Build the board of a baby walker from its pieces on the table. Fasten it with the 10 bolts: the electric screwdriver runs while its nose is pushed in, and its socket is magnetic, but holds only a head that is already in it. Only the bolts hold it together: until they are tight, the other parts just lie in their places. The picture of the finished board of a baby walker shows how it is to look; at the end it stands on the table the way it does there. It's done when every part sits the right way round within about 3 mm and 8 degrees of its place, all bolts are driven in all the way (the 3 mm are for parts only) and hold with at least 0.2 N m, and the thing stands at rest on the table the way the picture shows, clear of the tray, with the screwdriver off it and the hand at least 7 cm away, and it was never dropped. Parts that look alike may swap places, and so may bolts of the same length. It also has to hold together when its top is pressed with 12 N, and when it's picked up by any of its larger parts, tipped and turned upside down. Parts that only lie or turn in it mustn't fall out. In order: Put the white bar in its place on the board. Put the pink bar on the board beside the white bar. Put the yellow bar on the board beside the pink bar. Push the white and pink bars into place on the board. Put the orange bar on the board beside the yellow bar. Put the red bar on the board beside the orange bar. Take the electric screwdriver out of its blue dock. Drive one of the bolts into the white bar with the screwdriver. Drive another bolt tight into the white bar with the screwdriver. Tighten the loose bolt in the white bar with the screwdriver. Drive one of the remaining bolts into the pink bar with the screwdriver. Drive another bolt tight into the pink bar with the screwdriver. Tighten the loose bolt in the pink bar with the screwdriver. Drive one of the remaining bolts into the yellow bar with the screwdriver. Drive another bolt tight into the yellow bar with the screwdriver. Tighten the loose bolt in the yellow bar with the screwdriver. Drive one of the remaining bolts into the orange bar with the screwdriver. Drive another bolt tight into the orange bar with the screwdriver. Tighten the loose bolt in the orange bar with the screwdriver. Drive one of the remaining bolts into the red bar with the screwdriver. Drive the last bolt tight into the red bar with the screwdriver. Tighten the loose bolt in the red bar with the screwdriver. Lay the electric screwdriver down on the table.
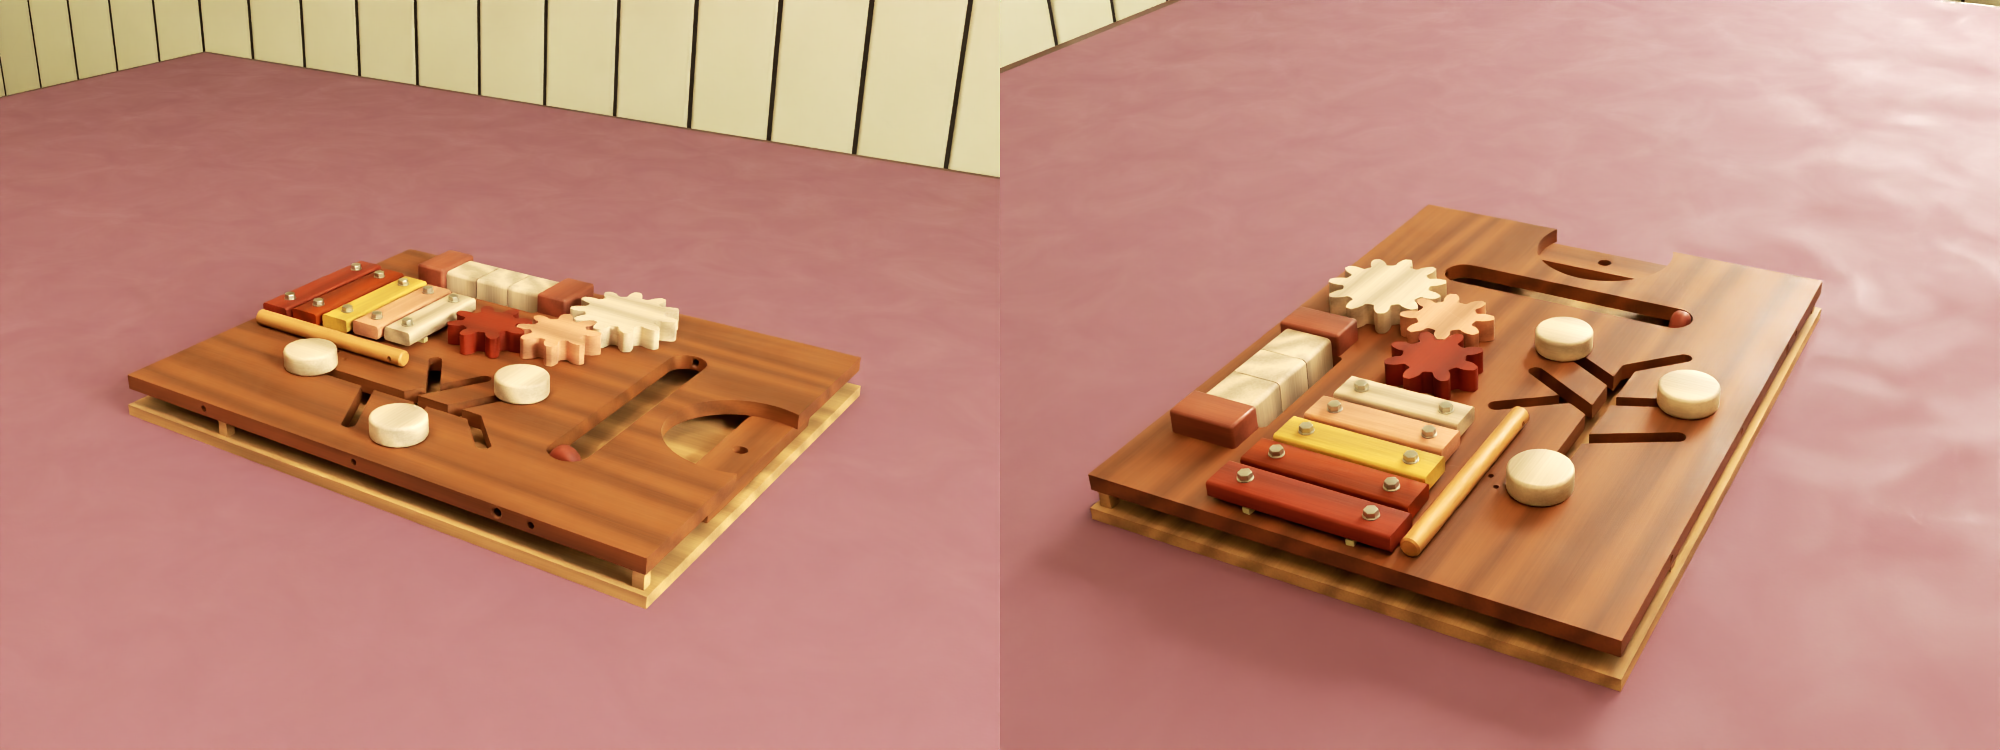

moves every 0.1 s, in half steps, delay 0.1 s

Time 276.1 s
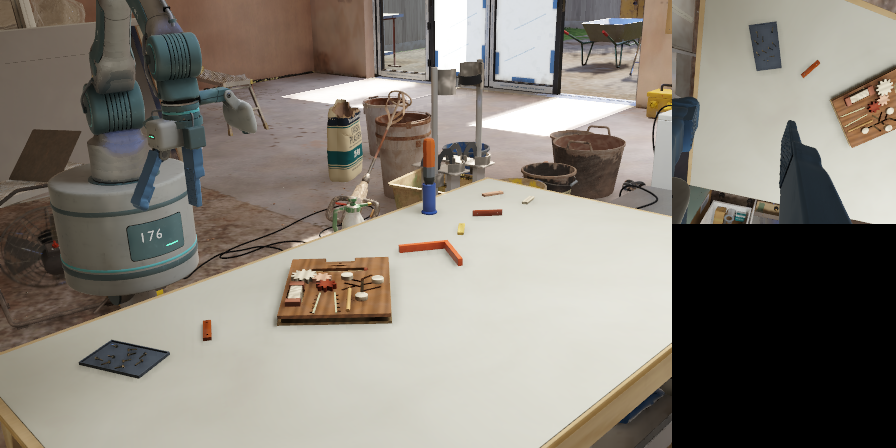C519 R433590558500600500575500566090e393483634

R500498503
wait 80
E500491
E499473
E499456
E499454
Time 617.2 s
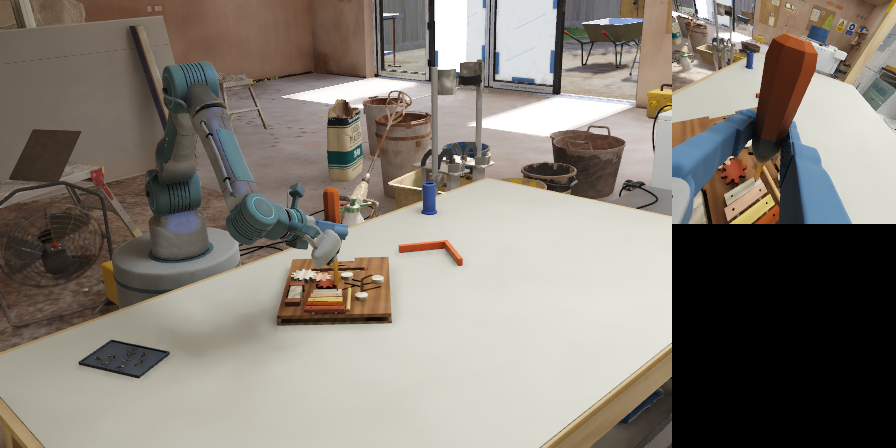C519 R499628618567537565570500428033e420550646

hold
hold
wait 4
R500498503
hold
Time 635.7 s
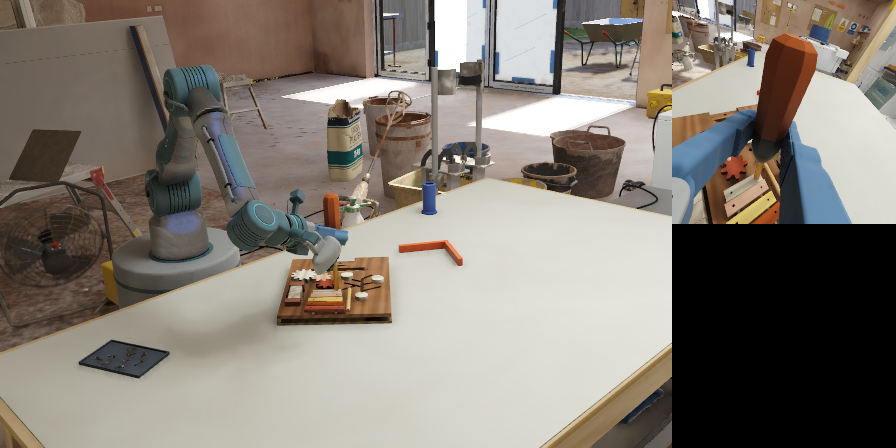C519 R499631617566537565570500429033e421552645

R500492503500496500500
R500490503
R499490501
R499490501
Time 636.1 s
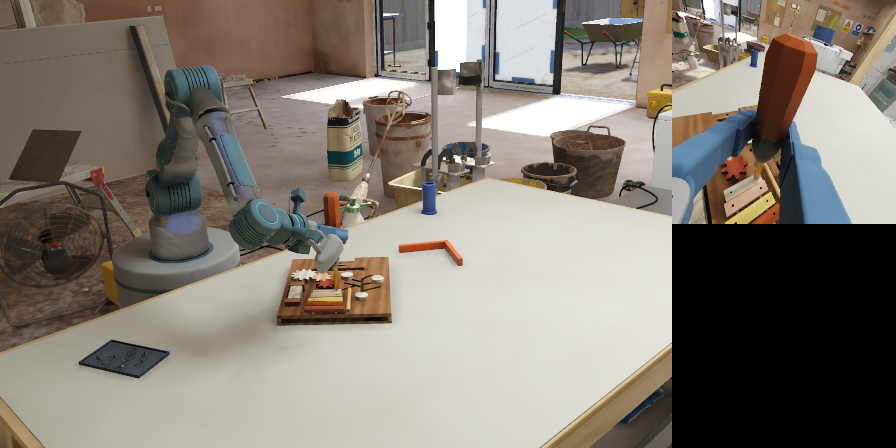C519 R499630618564538567572500431033e421552645

R499490501
hold
R500494503
hold
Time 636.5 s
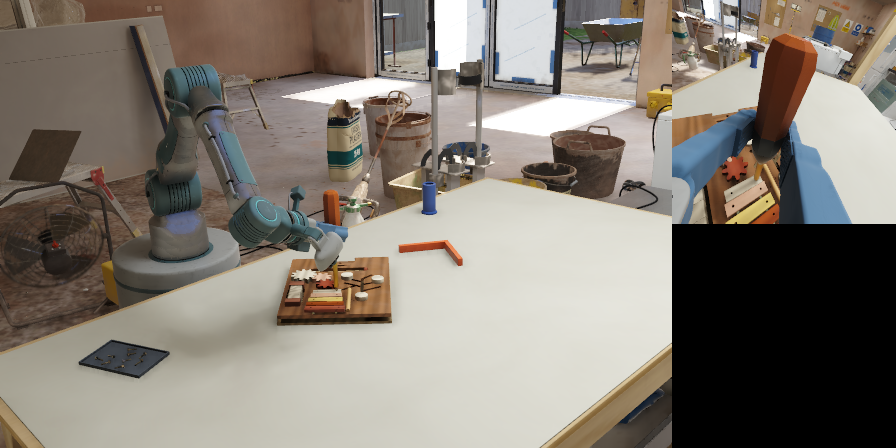C519 R499629618564538567572499431033e421552645

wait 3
R499492501
R499488501
R499486501
R500486503
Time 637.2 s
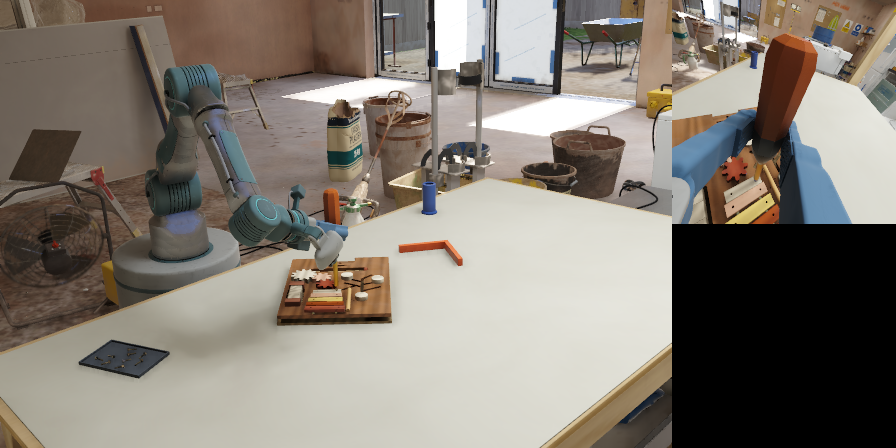C519 R499628618564538567572500431033e421551646

R500486503
R500488503
hold
R499496501
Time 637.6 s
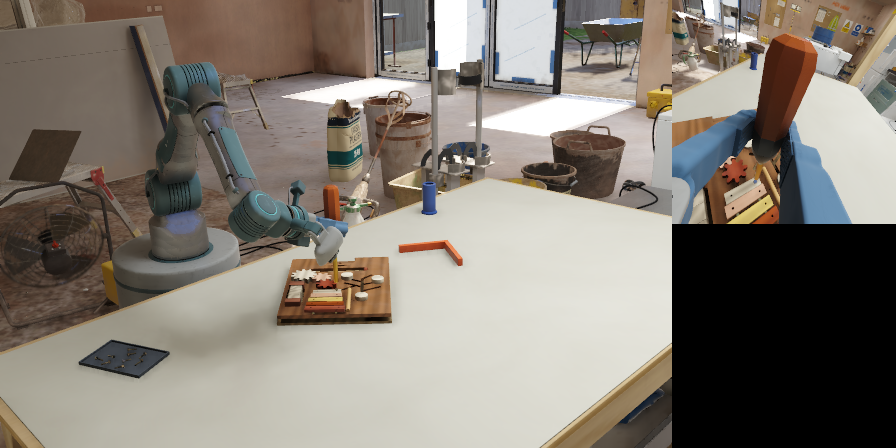C519 R499626618564538567572499431033e420551646

hold
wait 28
R494490500
R485480495500502500500
R464478485500504500500
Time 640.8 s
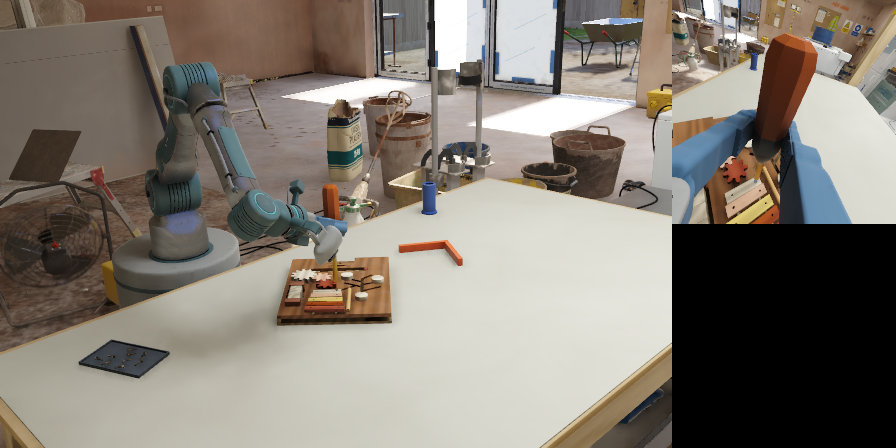C519 R498625617564538567572499431033e420551646

R438486473500506500500
R420494464501508501500
R409498461501508501500
R406498460499508501500
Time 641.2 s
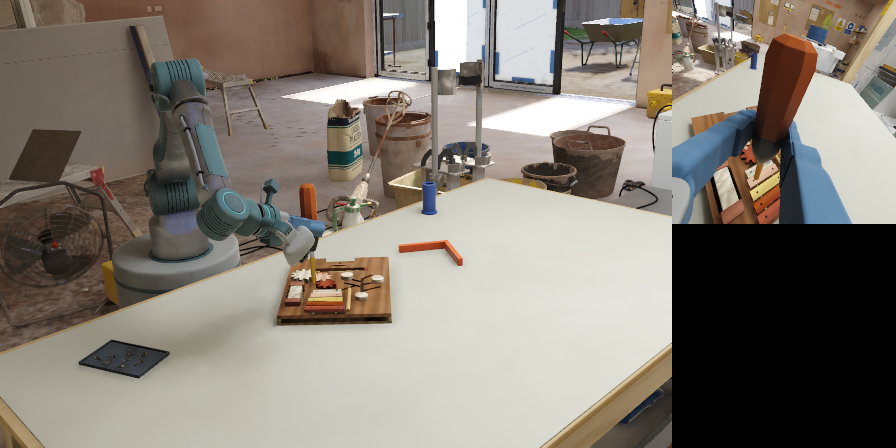C519 R482623610568537563568500426033e411548645

R405496461499508501500
R406494461499508501500
R404496461500508503500
R404498461502508501500
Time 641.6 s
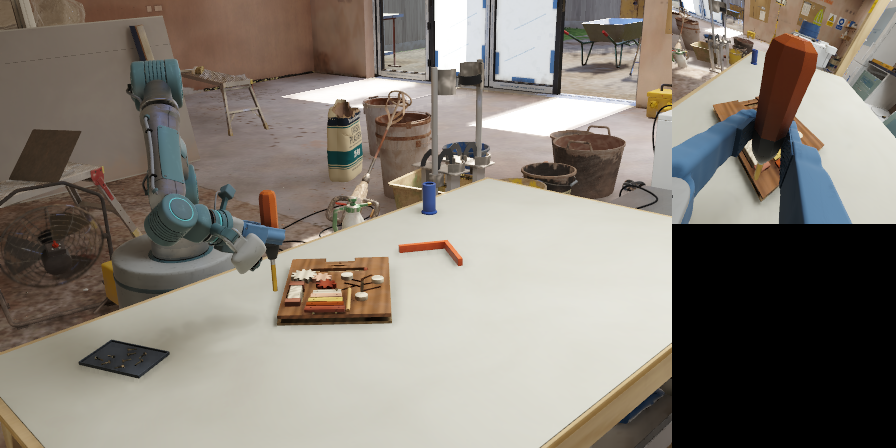C519 R461623601572539558563500422033e400548643

R406498460500508500500
R408498461499508502500
R408496463499508502500
R407496461499508502500
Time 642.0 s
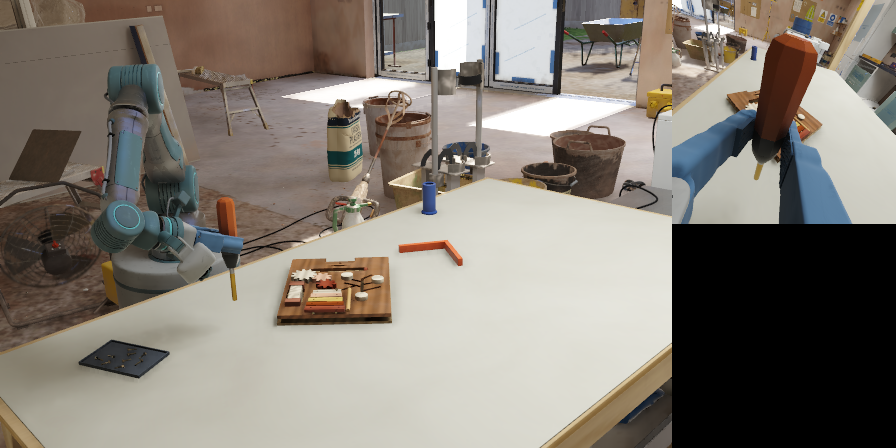C519 R444623593575539554558500419033e393549640

R406498460500508503500
R406498460502508501500
R407498460500508500500
R407498460499508502500
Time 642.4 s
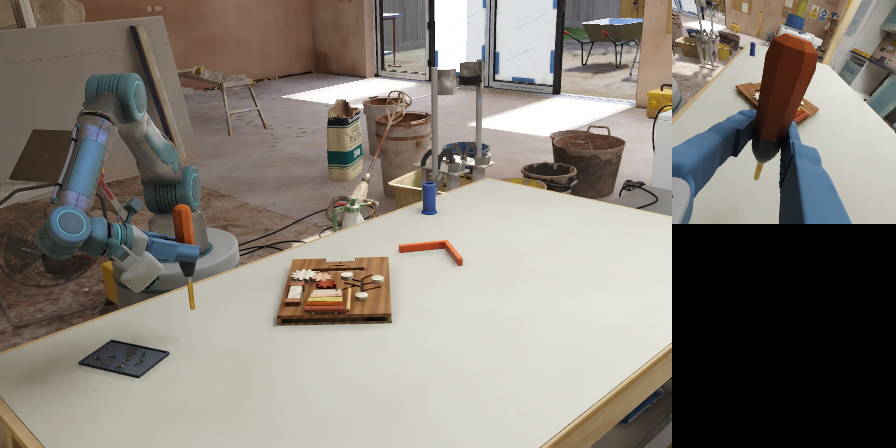C519 R423623584578539549553500415033e383553637

R407498461499508502500
R407502461499510502500
R407508460500510500500
R415520464500508500500
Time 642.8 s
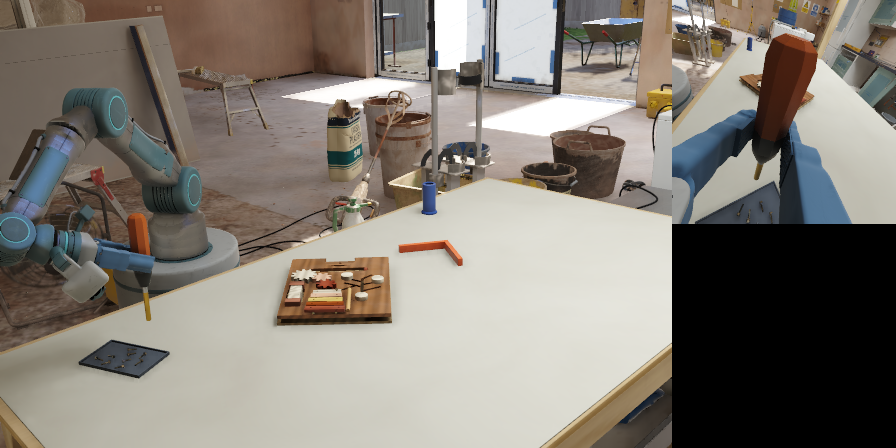C519 R403624575581540543547500412033e372559633

R426534470500508500500
R447542477499506502500
R472544489499504502500
R493532497
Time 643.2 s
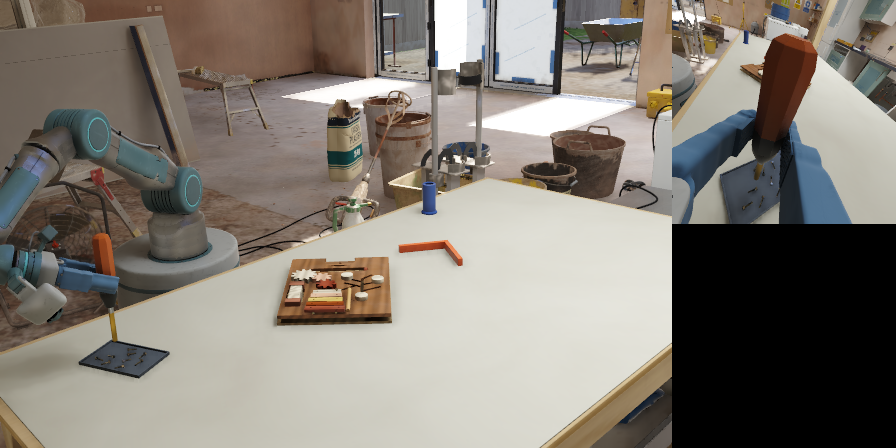C519 R389633568583541539543499410033e362570627

R499514502500502500500
hold
hold
hold
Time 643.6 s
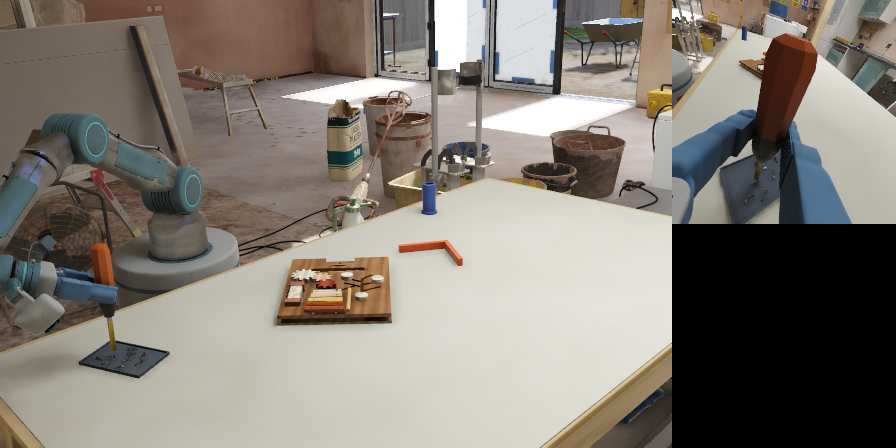C519 R388635568583541538542499409033e362570626

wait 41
R500496500
R501498498
R499500497
R499500497
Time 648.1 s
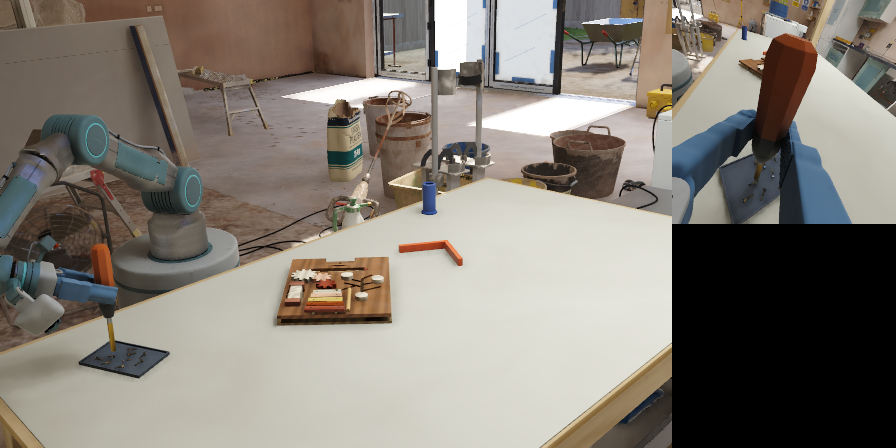C519 R389636567583541538542499409033e362572626

R499500497
R498502499
R499502502
R499502502
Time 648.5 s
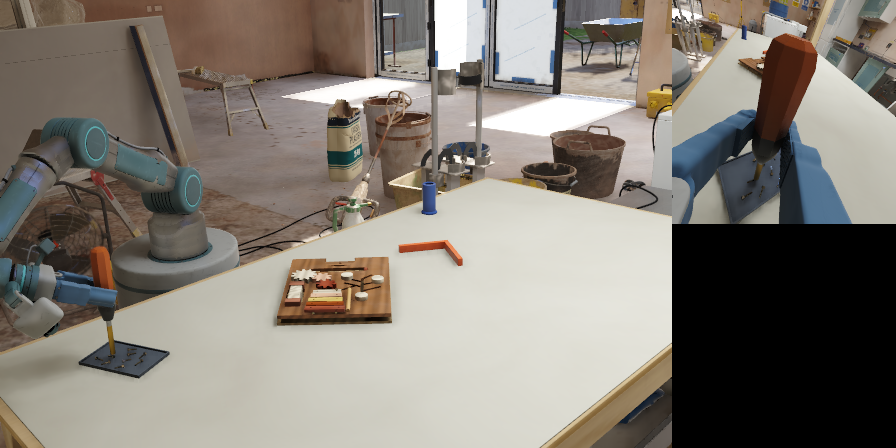C519 R388637566583541538542499409033e362573625

R501500503500498500500
hold
hold
R498498504
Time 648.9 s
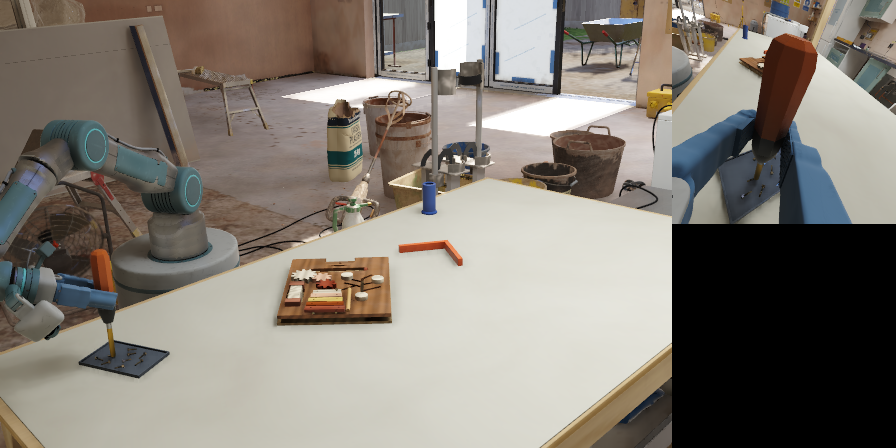C519 R388638566583541539543499410033e362574625

hold
R499498502
R501496503
hold
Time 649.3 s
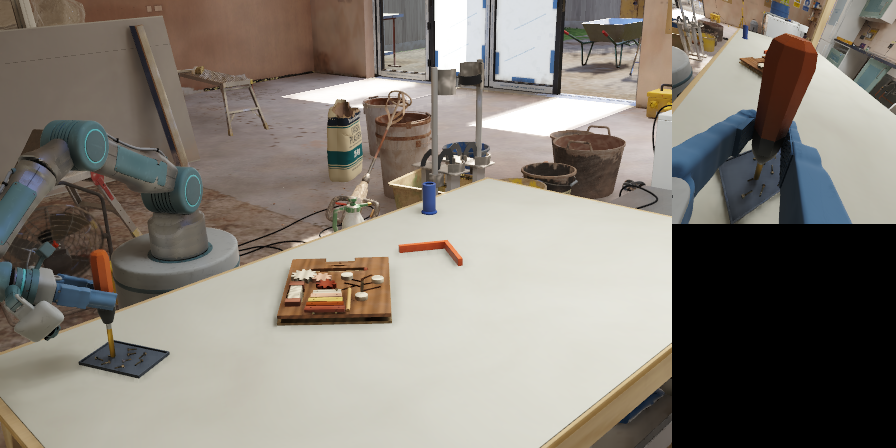C519 R388638566583541539543499410033e361574624

hold
hold
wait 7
R499498511500502500500
R498498519500504500500
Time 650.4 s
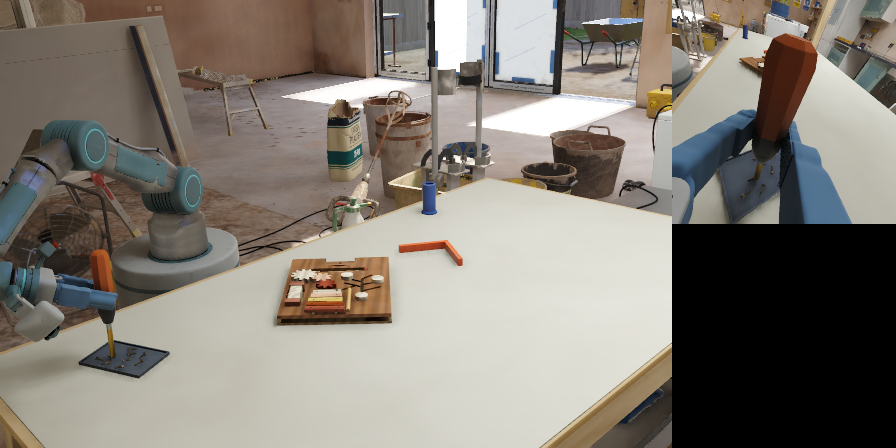C519 R388638566583541539543499410033e362574625

R496496527500506500500
R496498529
R495498531502504501500
R495496531502506501500
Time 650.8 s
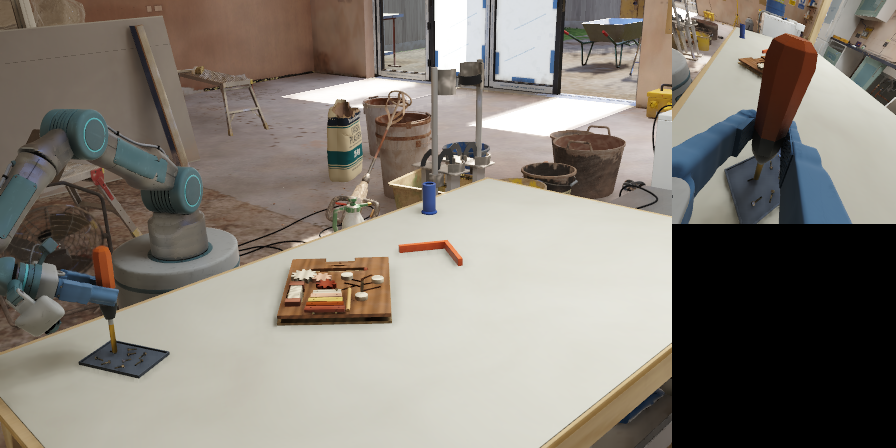C519 R387638572584541535539499408033e361567629

R496496531500506500500
R496498531500504500500
R497496529
R496496526502502501500
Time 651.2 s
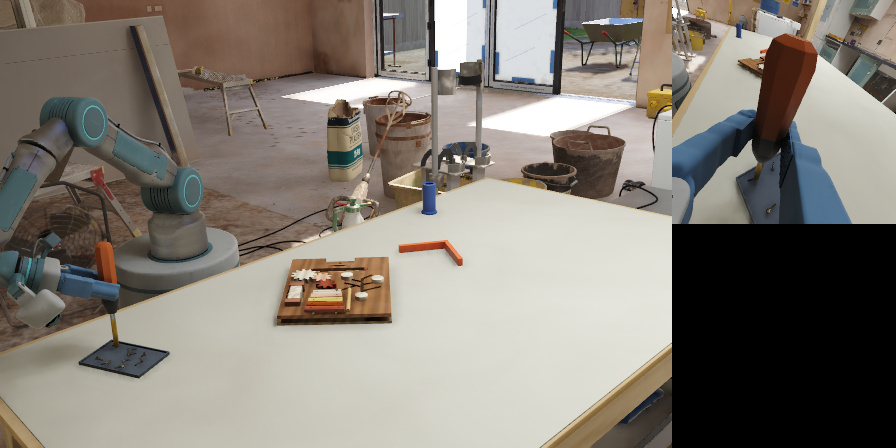C519 R387638577586541532535499406033e360563633

R497498518
R498496510
hold
hold
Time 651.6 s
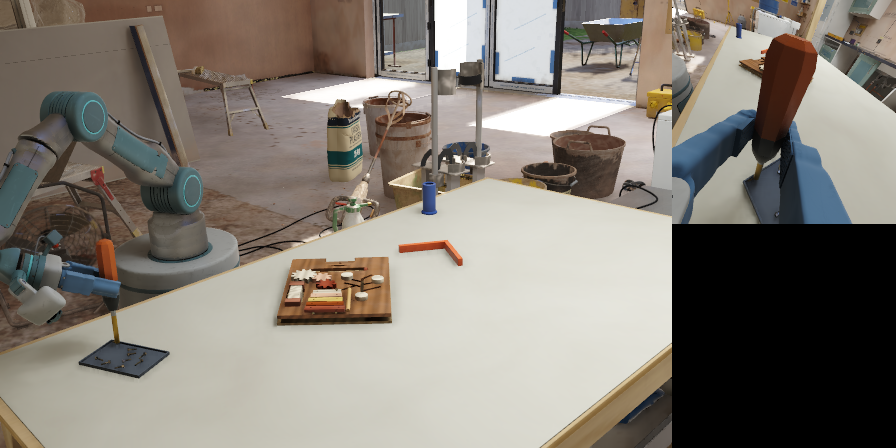C519 R386638580586541531535499406033e360560635

hold
hold
hold
hold
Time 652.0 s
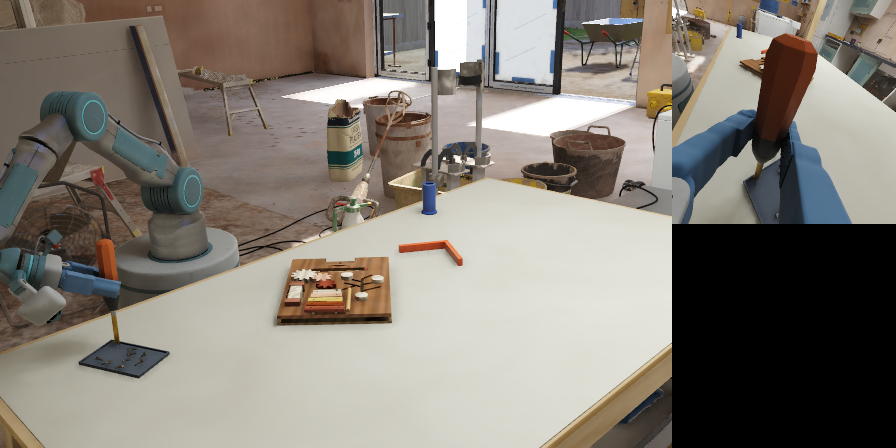C519 R386638580586541532535500406033e360560635

hold
hold
hold
hold
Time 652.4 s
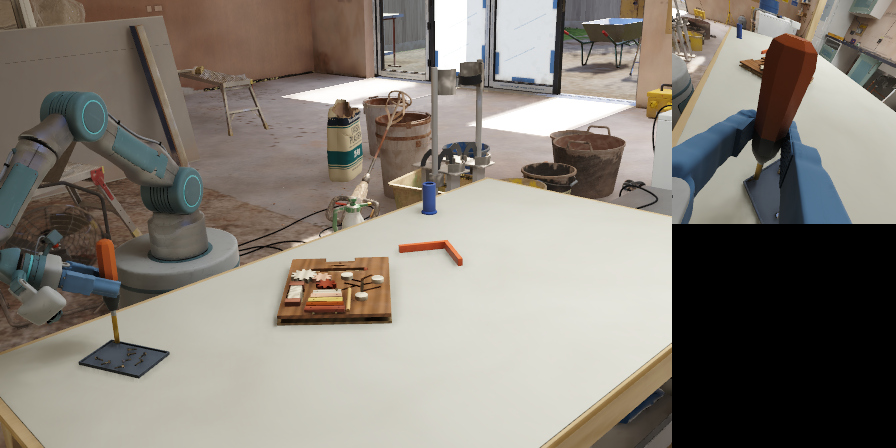C519 R386638580586541532535500406033e360560635

hold
hold
hold
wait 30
R501492503
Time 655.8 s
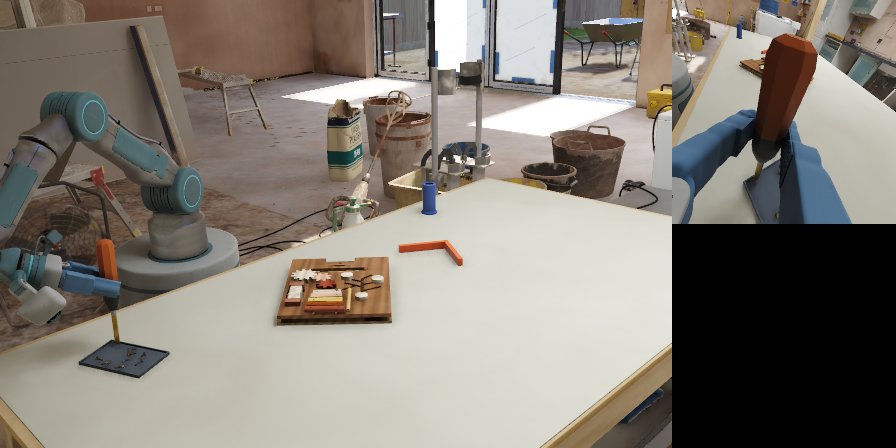C519 R386638580586541532535500406033e360560635

R504486501501504503500
R508482501501508509500
R516486497502514518500
R521494492503520524500
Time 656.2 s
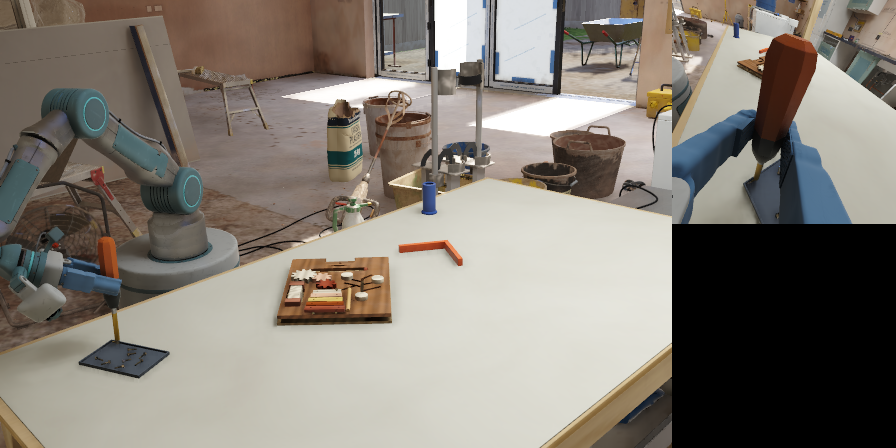C519 R387636580585543529532501405033e361558637

R526500491503524528500
R525502489503524530500
R524504488505524529500
R524506487505526529500
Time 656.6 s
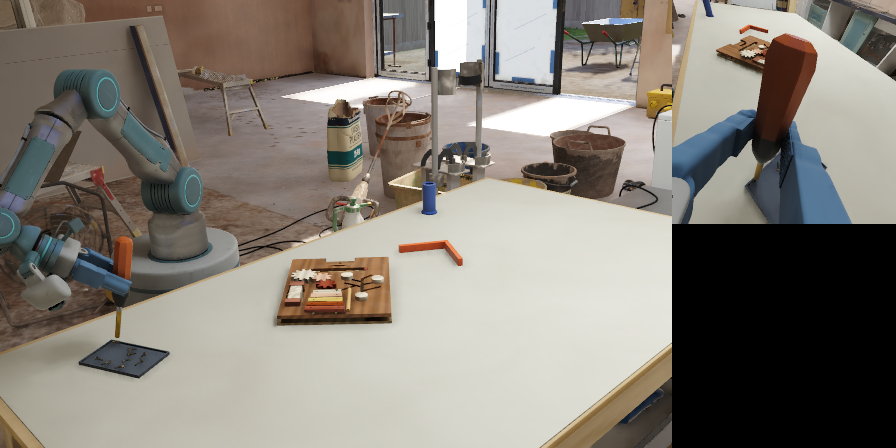C519 R393637577578561516513509401033e369548645

R525508486504526528500
R522508486504524528500
R521510485503524530500
R519512484502524530500
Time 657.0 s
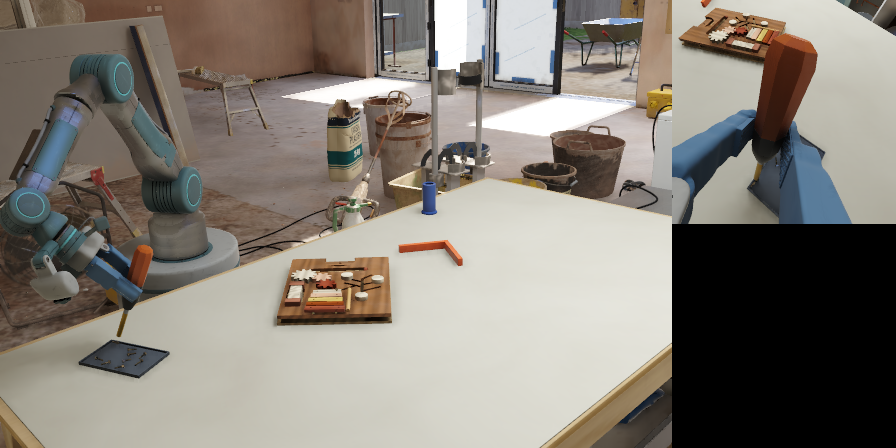C519 R398640574567574506494513401033e374543650

R518512484504524528500
R515514483503526528500
R513516483504526528500
R510516485504524528500
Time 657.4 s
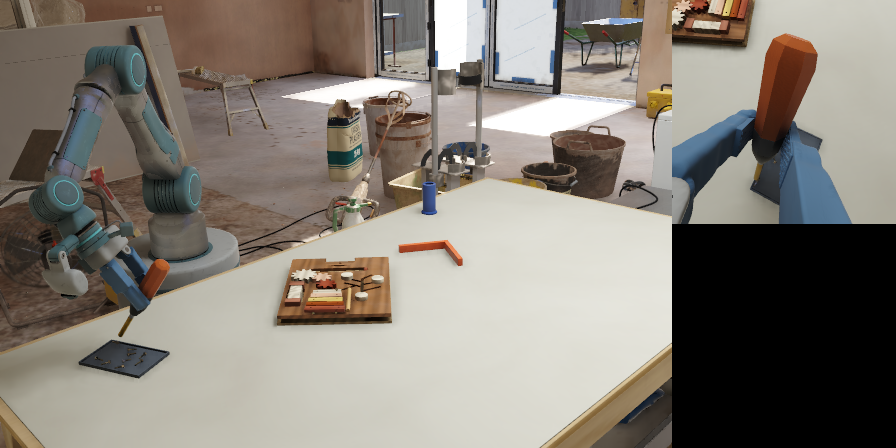C519 R402644570550586497473512405033e381540653

R509518482503524528500
R506518483503524529500
R504518483504524529500
R501520484504524527500
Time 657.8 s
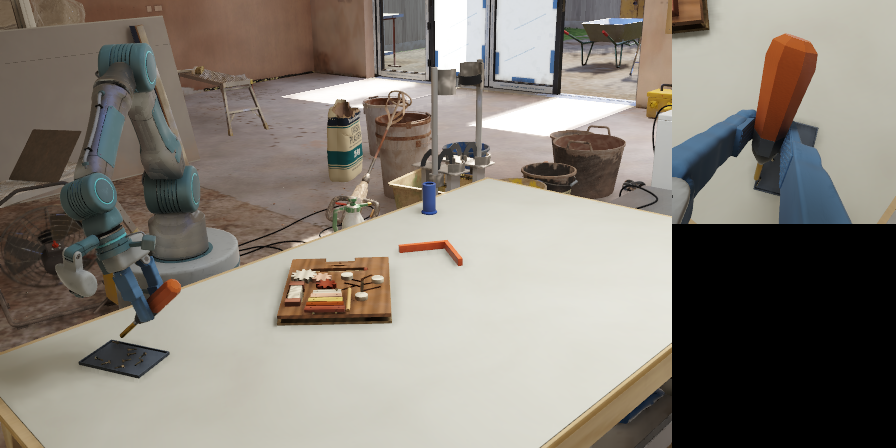C519 R404650565527596492452506413033e388540652

R499518487503520521500
R500516493502512515500
R499506498500506507500
hold
